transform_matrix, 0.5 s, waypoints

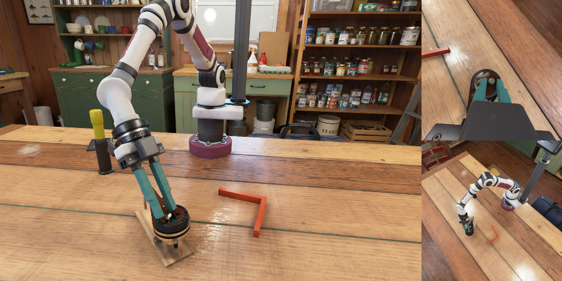R 505 -29 104, 33 46 -82, 82 -57 2, 19. Camera 861 99 395, -92 -10 -38, -12 99 1
matrix: 0.459 0.824 0.334 0.505 0.683 -0.567 0.460 -0.029 0.568 0.017 -0.823 0.104; gripper: 0.019

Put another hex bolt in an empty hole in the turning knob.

matrix: 0.475 0.813 0.337 0.501 0.672 -0.582 0.458 -0.030 0.568 0.009 -0.823 0.128
